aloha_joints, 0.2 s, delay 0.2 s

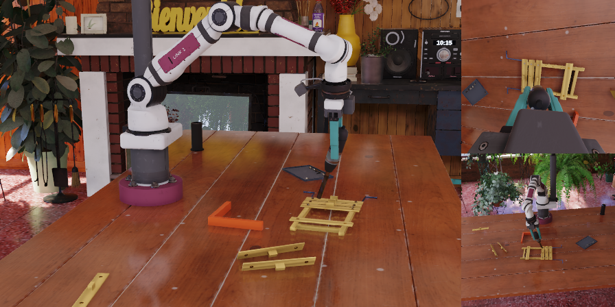R joints 15 46 66 -12 84 -36, 494 -86 166, 2 20 -98, -14 -97 -21, 33. Camera 556 -1611 514, -20 95 -23, 98 20 -1
[0.269, 0.798, 1.145, -0.212, 1.471, -0.629, 0.41]

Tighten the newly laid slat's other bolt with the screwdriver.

[0.160, 0.678, 1.328, -0.203, 1.083, -0.382, 0.00]
